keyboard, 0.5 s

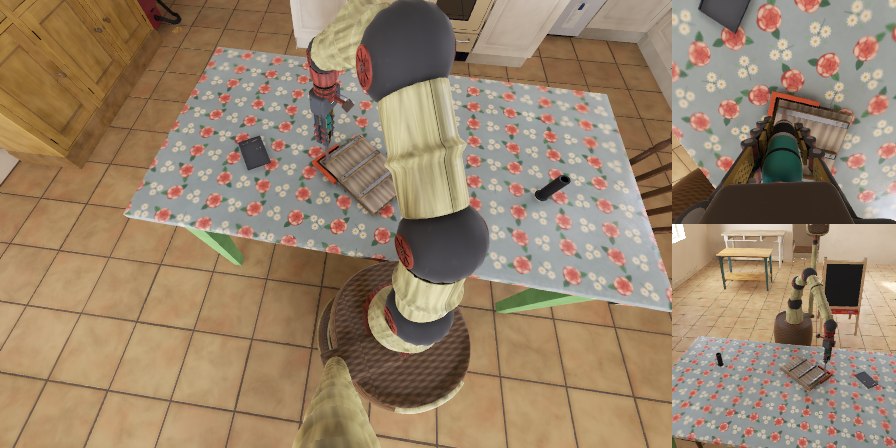R -31 695 639, -1 100 0, 54 1 84, 34. Base. Camera 1622, 0 92 40, 100 0 0

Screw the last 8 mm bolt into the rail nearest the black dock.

> x32
